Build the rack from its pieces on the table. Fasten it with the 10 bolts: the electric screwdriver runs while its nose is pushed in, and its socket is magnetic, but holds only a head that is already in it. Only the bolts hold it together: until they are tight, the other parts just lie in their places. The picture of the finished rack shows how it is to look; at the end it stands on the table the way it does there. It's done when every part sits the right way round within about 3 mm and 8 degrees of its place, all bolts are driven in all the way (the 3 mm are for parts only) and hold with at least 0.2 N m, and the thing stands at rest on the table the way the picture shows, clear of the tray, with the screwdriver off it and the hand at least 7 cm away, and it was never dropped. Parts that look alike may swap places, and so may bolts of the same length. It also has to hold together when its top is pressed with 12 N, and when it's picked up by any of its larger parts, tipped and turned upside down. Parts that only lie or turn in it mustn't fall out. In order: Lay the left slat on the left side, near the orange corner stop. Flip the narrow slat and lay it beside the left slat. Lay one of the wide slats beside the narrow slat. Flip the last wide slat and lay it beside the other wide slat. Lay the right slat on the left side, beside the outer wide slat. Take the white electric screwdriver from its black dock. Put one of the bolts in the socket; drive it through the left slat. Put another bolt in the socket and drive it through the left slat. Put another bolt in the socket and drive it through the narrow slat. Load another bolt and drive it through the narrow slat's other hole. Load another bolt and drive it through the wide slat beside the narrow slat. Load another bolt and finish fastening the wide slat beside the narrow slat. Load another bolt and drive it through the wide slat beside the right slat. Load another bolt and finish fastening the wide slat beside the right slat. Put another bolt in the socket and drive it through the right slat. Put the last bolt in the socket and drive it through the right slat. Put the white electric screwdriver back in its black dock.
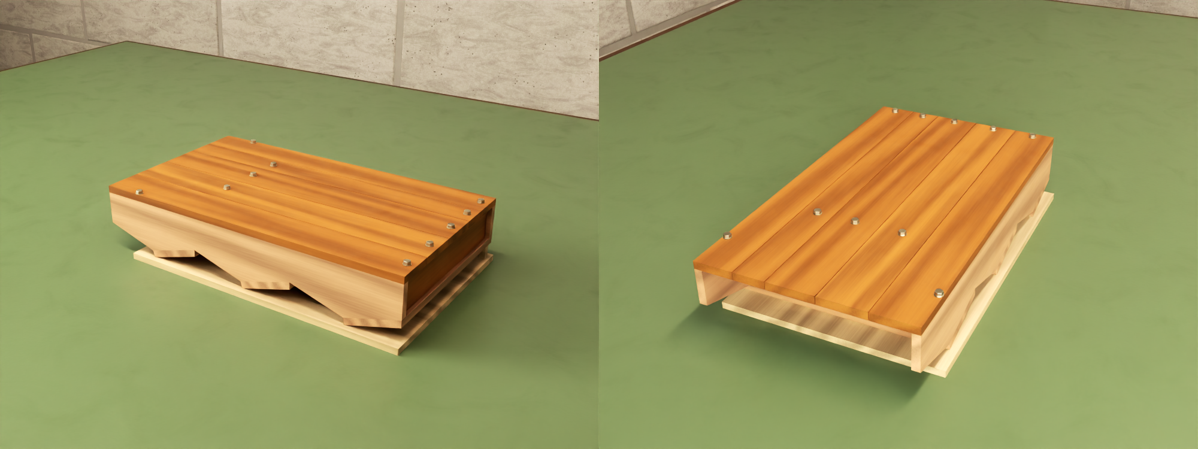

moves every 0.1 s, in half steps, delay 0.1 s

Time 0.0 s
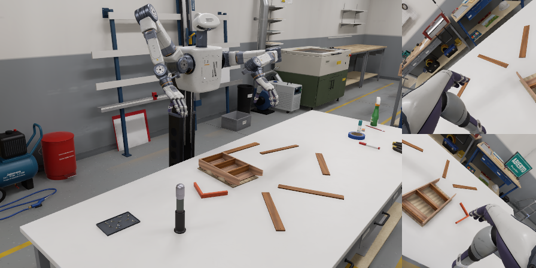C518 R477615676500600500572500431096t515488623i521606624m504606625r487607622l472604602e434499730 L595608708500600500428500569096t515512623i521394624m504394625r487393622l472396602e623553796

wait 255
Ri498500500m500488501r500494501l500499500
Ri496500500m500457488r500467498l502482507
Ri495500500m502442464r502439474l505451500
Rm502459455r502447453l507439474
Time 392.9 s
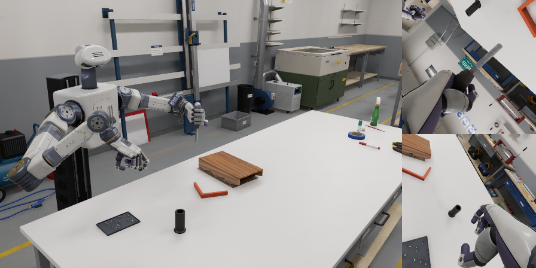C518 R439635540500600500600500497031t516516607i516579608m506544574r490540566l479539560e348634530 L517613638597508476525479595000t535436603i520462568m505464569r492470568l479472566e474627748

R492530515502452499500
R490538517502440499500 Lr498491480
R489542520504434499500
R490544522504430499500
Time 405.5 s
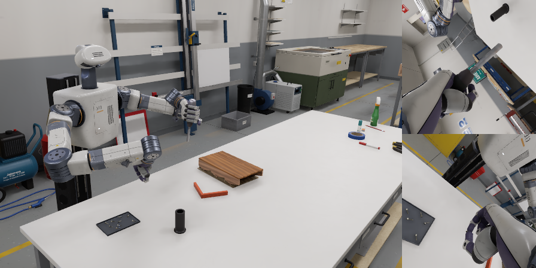C518 R448657569519596518443496582000t518540605i519553607m507545566r490542558l479541553e378625531 L508604611592515464538489592000t535436603i520462568m506464569r492470567l479472566e482625724

R534482530521506465500 L487488462497504505500i499493489
R534480530521506465500 L487490462497504505500r497491481
R535482527521504465500 L487490464497506505500
R536484529521504465500 L489492468497506505500
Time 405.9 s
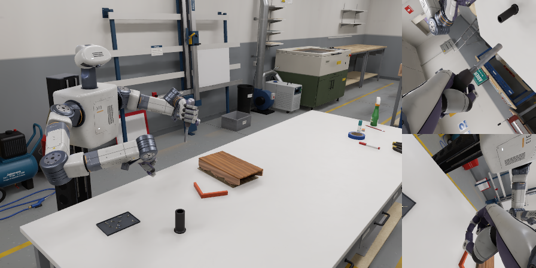C518 R455654575539588528445497584000t518540605i519553607m507545566r490542558l479541553e376627531 L505603605591517462540491591000t535436603i519462568m506464569r491470568l479472566e482625718

R536484531523504464500e484518501 L490494474499504504500i500494489
R534484532521504465500 L489498478m499493489
R534484530521504465500 L492502486499502502500
R534486530521506465500 L496506493
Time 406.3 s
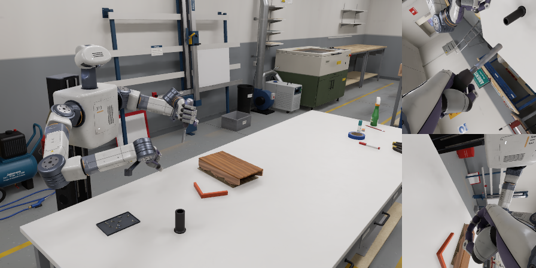C518 R463650581559571539447498585000t518540605i519553607m507545566r490542558l479541553e373631531 L504602600589518459543493590000t535436603i519462568m505464569r491470568l479472566e483624713

R536486531521506465500 L498510501i501494489
R539486532518504463500 L499510502
R539486532518504463500 L500510500
R536488531519504465500 L500510500r499490481
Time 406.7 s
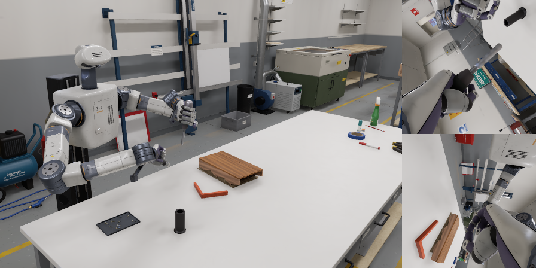C518 R471646588575549545449499586000t518540605i519553607m507545566r490542558l479541553e372637533 L503604599589518458543494590000t535436603i520462568m505464569r491470568l479472566e482626713

R534488532518504468500 L499510498
R533488534513504473500e512530519 L498510501
R533484536509504481500 L500508500
R536482537507502488500 L501508502m500493489
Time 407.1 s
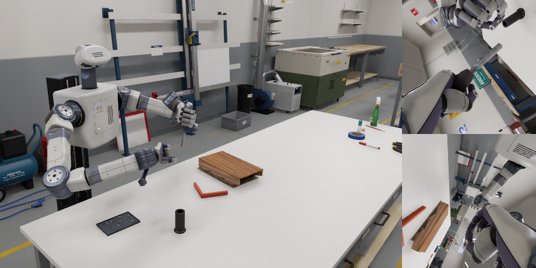C518 R478643594584529547451500587000t518540605i519553607m507545566r490542558l479541553e374645537 L503606599589518459543494590000t535436603i520462568m505464569r491470568l479472566e482627713

R533486536 L501508502
R528488533501500498500 L498508501
R519490524 L498506499
R511494516 L498504499
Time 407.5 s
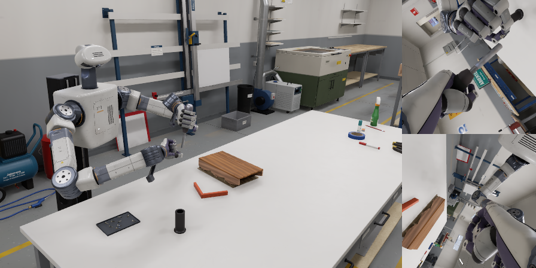C518 R484640601585524547452500587000t518540605i519553607m507545566r490542558l479541553e380647541 L503608599589518459543494590000t535436603i520462568m505464569r491470568l479472566e482628714

R505496509
R501498504
hold
Ll499487482
hold
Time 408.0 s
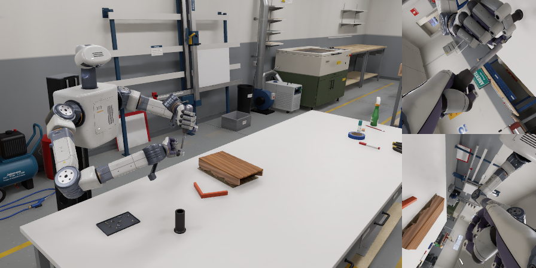C518 R485639602585524547452500588000t518540605i519553607m507545566r490542558l479541553e382647542 L503608599589518458543494590000t535436603i520462568m505464569r491470568l479471566e481629714

hold
Ll498488482
hold
hold
hold
hold
hold
hold
hold
hold
hold
hold
Li500494489l498488482
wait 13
Lr499490482
hold
hold
hold
hold
hold
hold
Lr498491481
hold
L500500500
L499504498
L499508496
L498508499
L498506499
